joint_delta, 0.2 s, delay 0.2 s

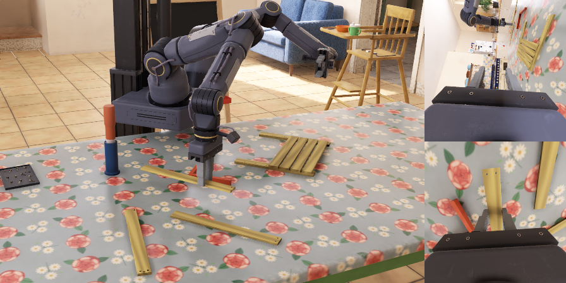R joints 7 64 -81 90 65 62 96, 346 -562 819, -1 0 -100, -16 -99 0, 30. L joints 50 61 38 72 31 86 -30, 521 225 981, 0 -100 0, -1 0 -100, 46. Torso joints 511. Base. Camera 802 -1833 1446, -30 88 -36, 94 33 2

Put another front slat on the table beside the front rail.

R458491493541496490456491
